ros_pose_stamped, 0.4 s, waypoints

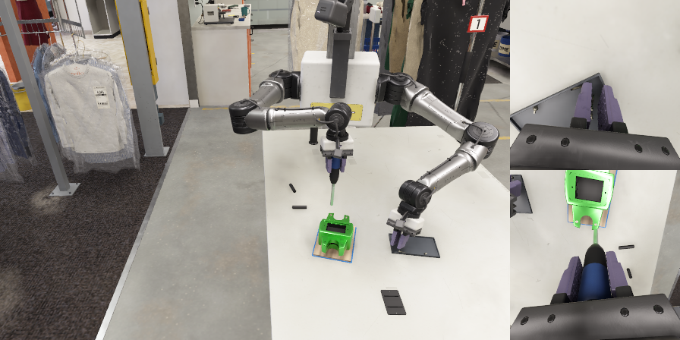R 496 7 247, 5 1 -100, 22 -97 0, 31. L 578 227 27, 26 -18 -95, -57 -82 0, 13. Base. Camera 1611 -19 878, -84 -18 -50, -20 98 -3
right_pose: {position: {x: 0.4957, y: 0.0067, z: 0.2469}, orientation: {x: -0.993, y: -0.112, z: -0.027, w: 0.003}}
right_gripper: {position: 0.0313}
left_pose: {position: {x: 0.5782, y: 0.2272, z: 0.0270}, orientation: {x: 0.942, y: -0.293, z: 0.154, w: 0.046}}
left_gripper: {position: 0.0130}
base: {forward: 0.0000, left: 0.0000, turn_left: 0.000}

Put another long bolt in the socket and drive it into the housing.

right_pose: {position: {x: 0.4959, y: 0.0066, z: 0.2478}, orientation: {x: -0.993, y: -0.112, z: -0.027, w: 0.003}}
right_gripper: {position: 0.0000}
left_pose: {position: {x: 0.5787, y: 0.2281, z: 0.0188}, orientation: {x: 0.941, y: -0.297, z: 0.154, w: 0.046}}
